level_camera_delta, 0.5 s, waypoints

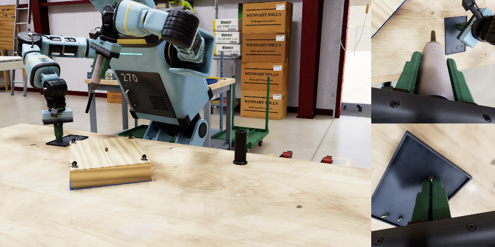R -509 392 1443, -4 100 8, -90 0 -44, 2. L -318 119 1366, -34 94 4, -73 -29 62, 33. Base. Camera 1168, 0 22 97, 100 1 0

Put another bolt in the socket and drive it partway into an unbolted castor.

R502490499500502500498 L500499500500500500467 B500500500
